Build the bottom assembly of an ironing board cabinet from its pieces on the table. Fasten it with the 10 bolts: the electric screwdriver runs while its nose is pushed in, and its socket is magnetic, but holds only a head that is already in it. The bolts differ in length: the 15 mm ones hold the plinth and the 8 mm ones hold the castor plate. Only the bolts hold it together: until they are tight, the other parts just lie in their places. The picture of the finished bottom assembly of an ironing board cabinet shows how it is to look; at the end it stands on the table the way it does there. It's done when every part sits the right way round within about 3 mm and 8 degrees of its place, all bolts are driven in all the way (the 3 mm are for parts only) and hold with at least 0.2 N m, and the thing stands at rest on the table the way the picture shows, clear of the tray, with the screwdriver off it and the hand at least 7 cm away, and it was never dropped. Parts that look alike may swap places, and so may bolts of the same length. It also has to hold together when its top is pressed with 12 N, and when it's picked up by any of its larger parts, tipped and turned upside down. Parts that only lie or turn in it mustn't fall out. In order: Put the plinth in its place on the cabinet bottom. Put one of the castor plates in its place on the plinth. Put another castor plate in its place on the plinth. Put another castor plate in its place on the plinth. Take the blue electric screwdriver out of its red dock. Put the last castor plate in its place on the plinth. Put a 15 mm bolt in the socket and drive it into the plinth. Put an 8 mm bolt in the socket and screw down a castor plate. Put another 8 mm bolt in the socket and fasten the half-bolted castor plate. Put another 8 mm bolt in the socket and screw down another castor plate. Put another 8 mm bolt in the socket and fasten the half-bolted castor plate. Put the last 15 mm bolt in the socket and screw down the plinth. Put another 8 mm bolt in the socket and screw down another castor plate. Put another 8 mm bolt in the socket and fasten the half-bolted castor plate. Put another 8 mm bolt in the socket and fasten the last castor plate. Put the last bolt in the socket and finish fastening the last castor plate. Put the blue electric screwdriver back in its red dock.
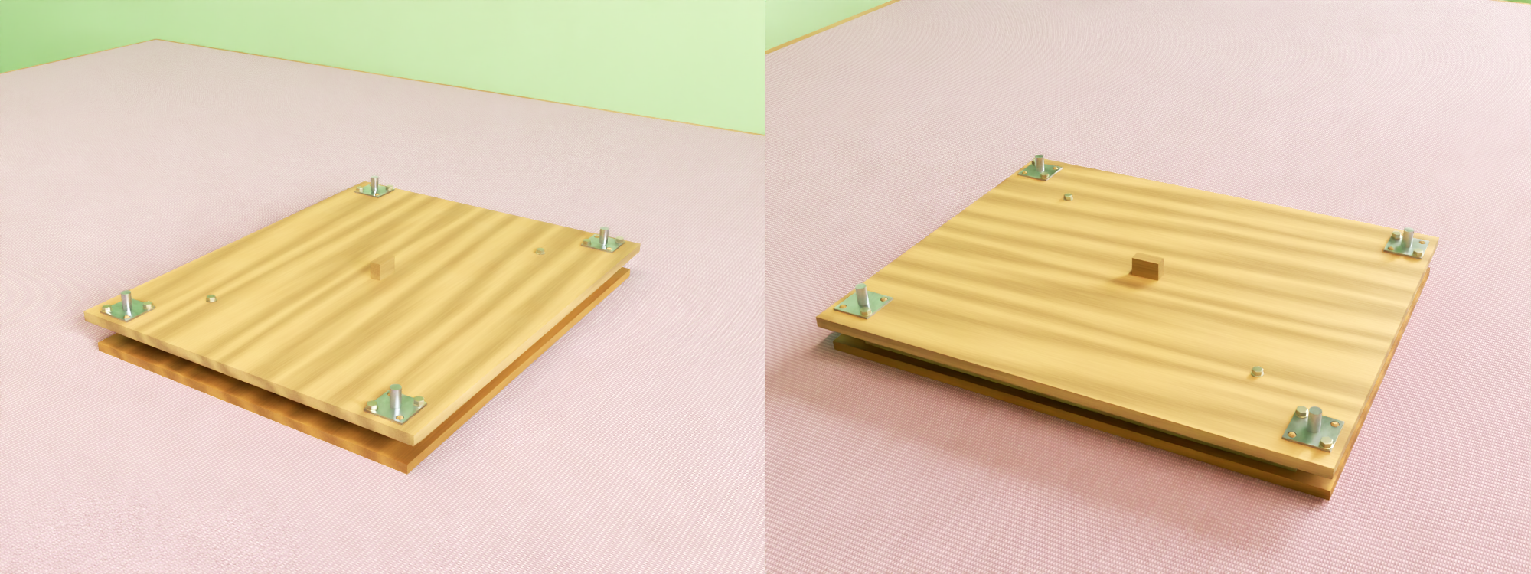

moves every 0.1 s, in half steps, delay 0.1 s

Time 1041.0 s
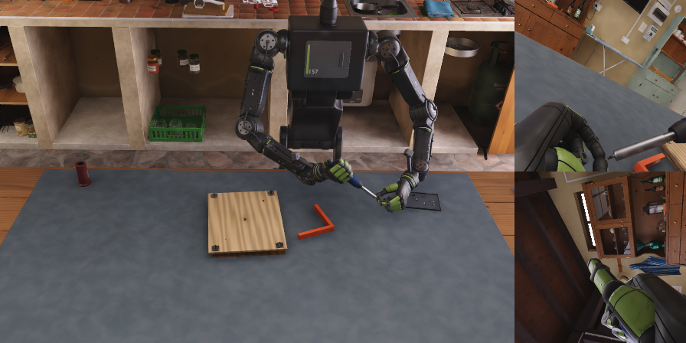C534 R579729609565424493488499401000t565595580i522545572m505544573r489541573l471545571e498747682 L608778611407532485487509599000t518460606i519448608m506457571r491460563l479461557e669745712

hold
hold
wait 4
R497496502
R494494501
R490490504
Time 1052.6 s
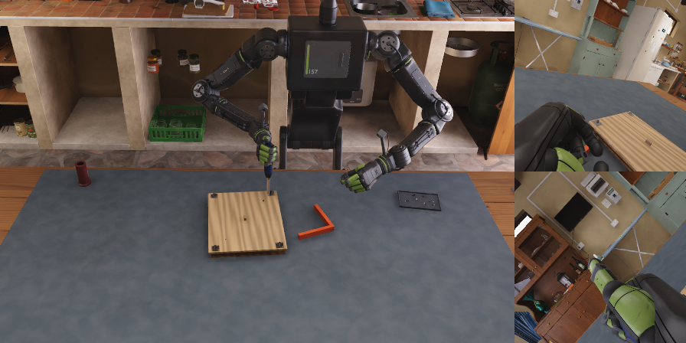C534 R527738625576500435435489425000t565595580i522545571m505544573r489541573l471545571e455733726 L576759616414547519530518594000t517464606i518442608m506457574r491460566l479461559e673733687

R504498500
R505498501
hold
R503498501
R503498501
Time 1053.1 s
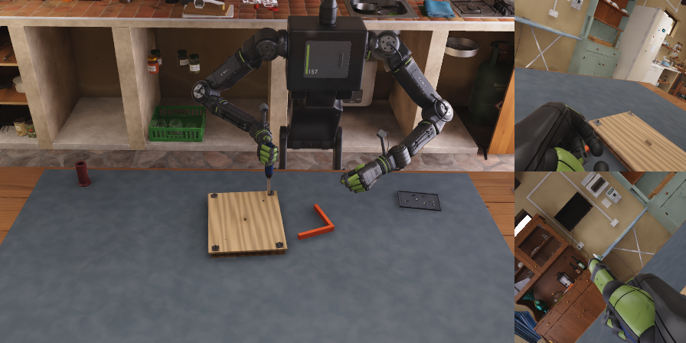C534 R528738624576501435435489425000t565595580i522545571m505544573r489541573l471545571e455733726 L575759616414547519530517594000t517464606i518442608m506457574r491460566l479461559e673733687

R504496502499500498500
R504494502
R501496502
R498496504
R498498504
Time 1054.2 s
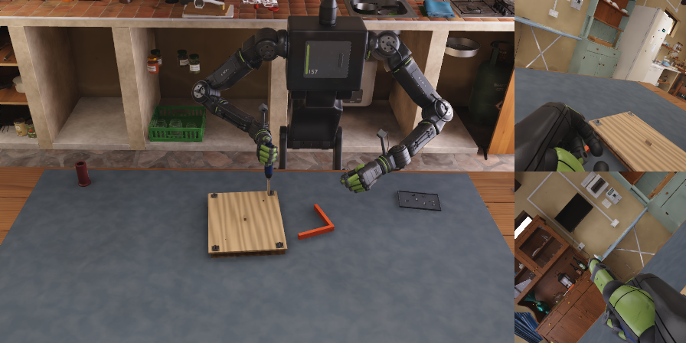C534 R527738625576500435435489425000t565595580i522545571m505544573r489541573l471545571e455733727 L575759616414547519530518594000t517464606i518442608m506457574r491460566l479461559e673733687

R501496502
hold
hold
hold
hold
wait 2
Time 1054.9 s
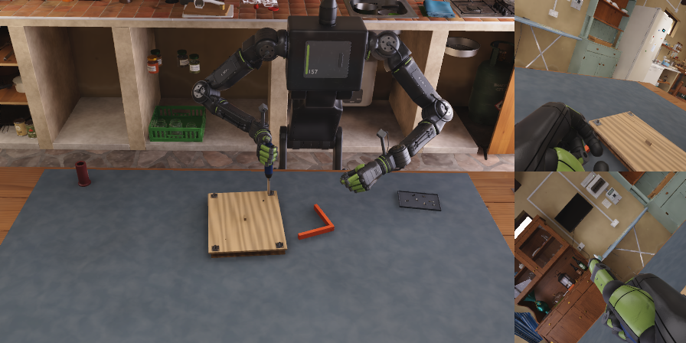C534 R527738625576500435435489425000t565595580i522545571m505544573r489541573l471545571e455733727 L575759616414547519530518594000t517464606i518442608m506457574r491460566l479461559e673733687

hold
hold
R501498502
R501500502
hold
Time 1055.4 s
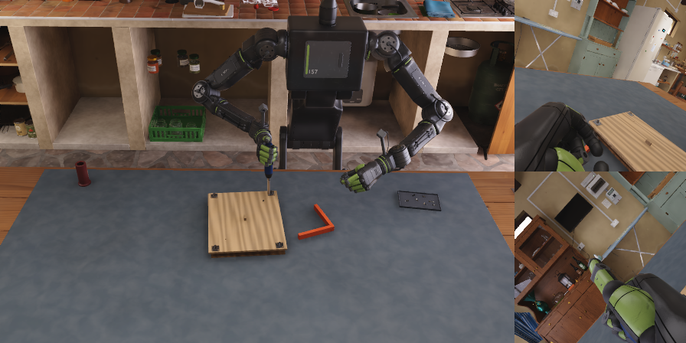C534 R527738624576500435435489425000t565595580i522545571m505544573r489541573l471545571e455733727 L575759616414547519530518594000t517464606i518442608m506457574r491460566l479461559e673733687

hold
hold
hold
hold
hold
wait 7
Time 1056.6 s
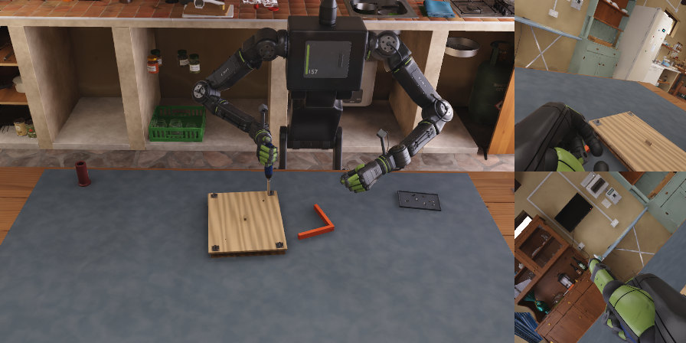C534 R527738625576500435435489425000t565595580i522545571m505544573r489541573l471545571e455733727 L575759616414547519530518594000t517464606i518442608m506457574r491460566l479461559e673733687

hold
hold
hold
hold
hold
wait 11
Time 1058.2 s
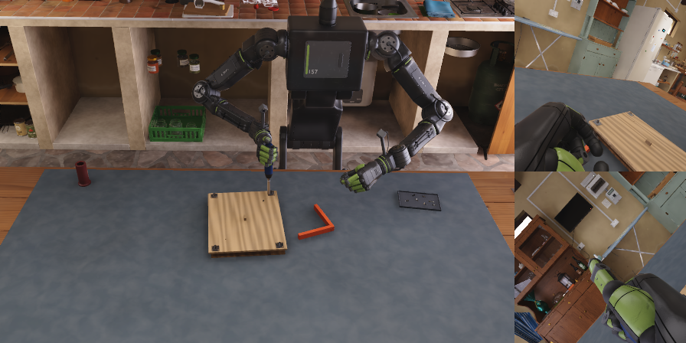C534 R527738625576500435435489425000t565595580i522545571m505544573r489541573l471545571e455733727 L575759616414547519530518594000t517464606i518442608m506457574r491460566l479461559e673733687

hold
hold
hold
hold
hold
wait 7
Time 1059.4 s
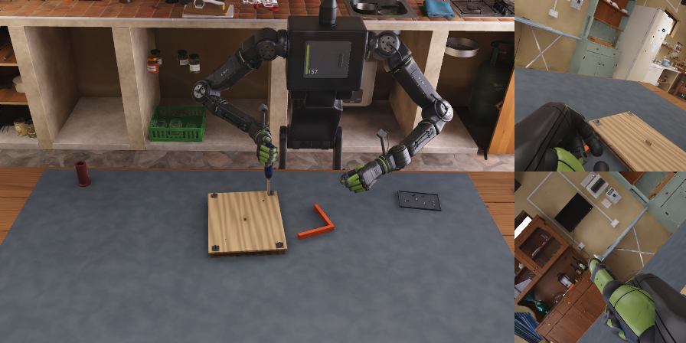C534 R527738625576500435435489425000t565595580i522545571m505544573r489541573l471545571e455733727 L575759616414547519530518594000t517464606i518442608m506457574r491460566l479461559e673733687

hold
hold
hold
hold
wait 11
R501498502
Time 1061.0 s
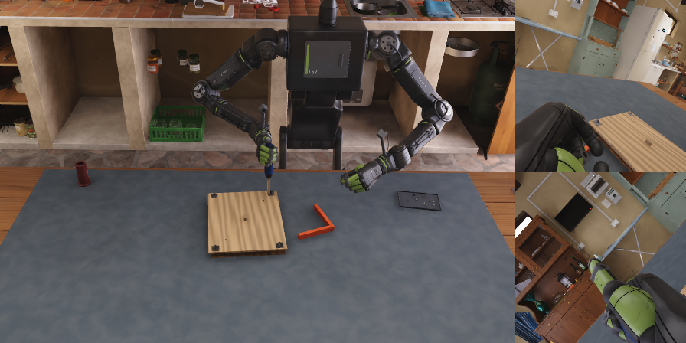C534 R527738625576500435435489425000t565595580i522545571m505544573r489541573l471545571e455733727 L575759616414547519530518594000t517464606i518442608m506457574r491460566l479461559e673733687

L503500501
L509504499499502498500
R501500502 L515508498499506498500
L521510496500512496500
R501500502 L527512498499520494500
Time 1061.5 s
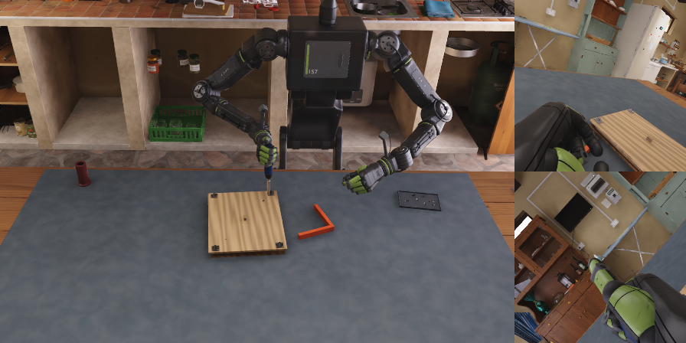C534 R527739624576500435435489425000t565595580i522545571m505544573r489541573l471545571e455734727 L578761616416549523535517592000t517464606i518442608m506457574r491460566l479461559e672734687

R501502502 L533514501496530490500
R501506502 L536516506495540489500
R501508502 L537514508492548486500e482480452
R501510502 L538514509491552485500
R501510502501500497500 L538516509491554485500
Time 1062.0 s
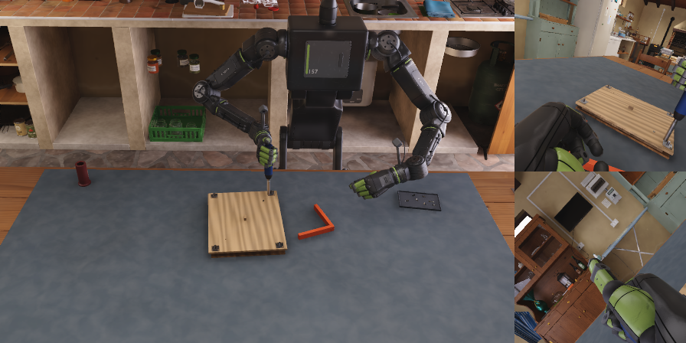C534 R527739624576500435435489425000t565595580i522545571m505544573r489541573l471545571e456734727 L588765617432558545564517575000t517464606i518442608m506457574r491460566l479461559e669732680

R501512502 L538518512490556487500
L536516513488556488500
Rl500499498 L534516514485554488500
R500508504 L534516514484554489500
L535518516485554491500
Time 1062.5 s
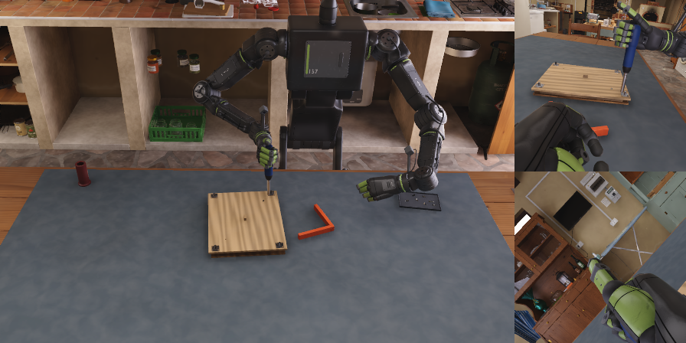C534 R527740624576501435435489424000t565595580i522545571m505544573r489541573l471545571e456734727 L600772622471571564595514527000t517464606i518442608m506457574r491460566l479461559e658725664

L535516516484554493500
R499508503 L535516516482554494500
L537516518482554497500
L537516518483554499500
L537516518482554502500e488486484
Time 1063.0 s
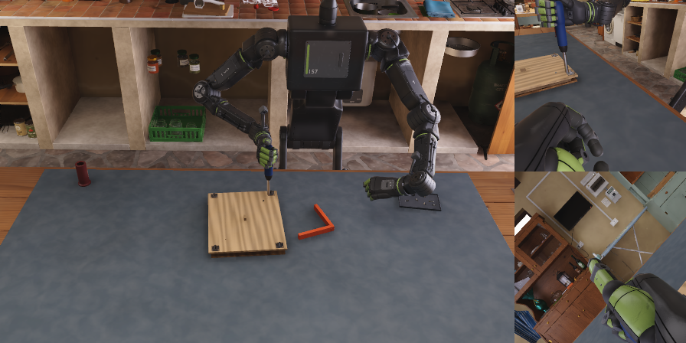C534 R527740624576501435435489424000t565595580i522545571m505544573r489541573l471545571e456734727 L610776625502581559598511481000t517464606i518442608m506457574r491460566l479461559e650721658

L538516516483554503500
L540518520484554505500
L540518520483554506500
L542518519484554508500
R501508502 L542516519486554508500
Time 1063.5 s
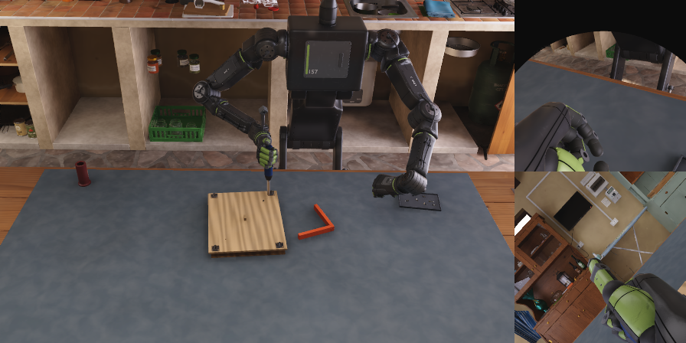C534 R527740624576501435435489424000t565595580i522545571m505544573r489541573l471545571e456734727 L622782629524589538575508435000t517464606i518442608m506457574r491460566l479461559e651719656

L542516519487552510500e529486506
R499508503 L542516519489552513500
L542516519491552515500
L540518520492552514500e534492514
L538520516493546511500
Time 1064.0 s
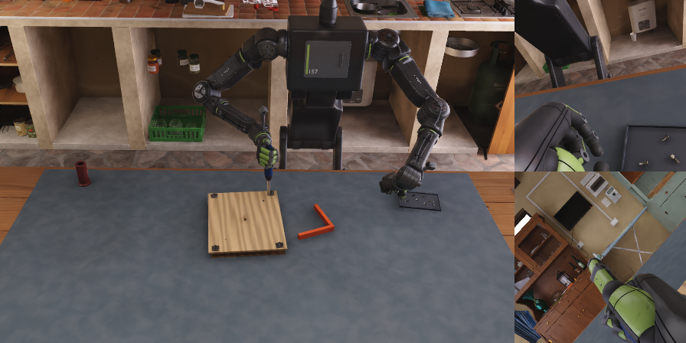C534 R527741624576501435435489424000t565595580i522545571m505544573r489541573l471545571e456734727 L635788633526596514529506404000t517464606i518442608m506457574r491460566l479461559e660717660

R499508503 L533518512495538510500
L522518510496528509500
L516516507497520507500
L508512505499512503500
L504506502
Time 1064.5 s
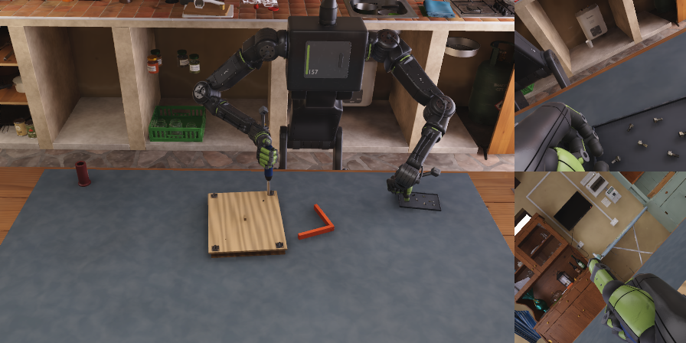C534 R527741624576501435435489424000t565595580i522545571m505544573r489541573l471545571e456734727 L641793635521598505504504400000t517464606i518442608m506457574r491460566l479461559e664717662

L498502501
L498500501
R499508503i500500496
hold
Rm500500495
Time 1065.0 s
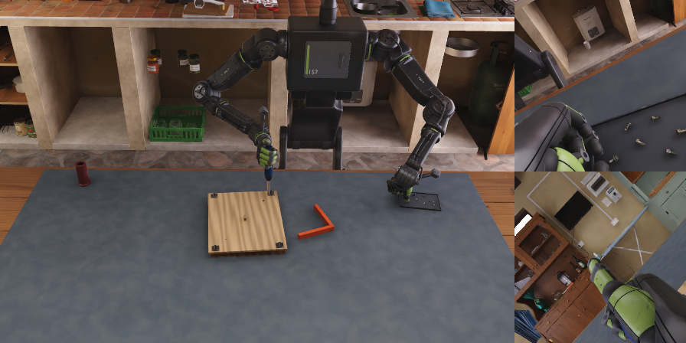C534 R527741624576501435436489424000t565595580i522544571m505543573r489540573l471544571e456734727 L641793635521598505504504400000t517464606i518442608m506457574r491460566l479461559e664717662

hold
hold
hold
hold
hold
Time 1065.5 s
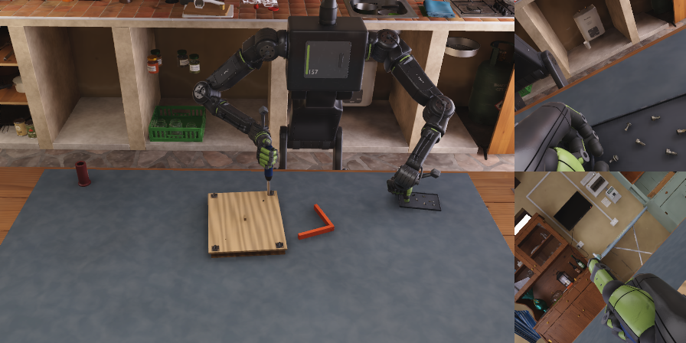C534 R527741624576501435435489424000t565595580i522544571m505543573r489541573l471544571e456734727 L641793635521598505504504400000t517464606i518442608m506457574r491460566l479461559e664717662

R501506502
R501504502
R499500503
R499496503
R499490503
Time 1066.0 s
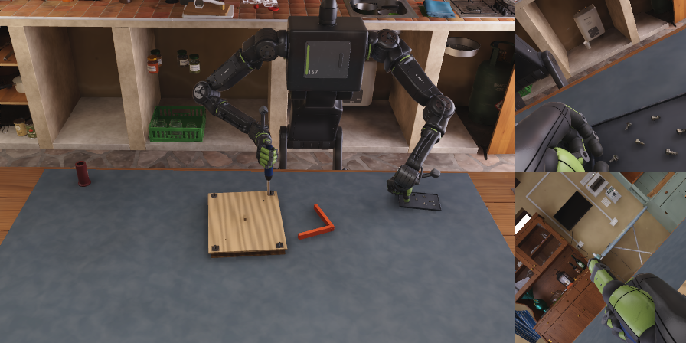C534 R527740624576501435435490424000t565595580i522544571m505543573r489541573l471544571e456734727 L640793635521598505504504400000t517464606i518442608m506457574r491460566l479461559e664717662

R499484503
R501476502
R502468503
R502472503
R501480502
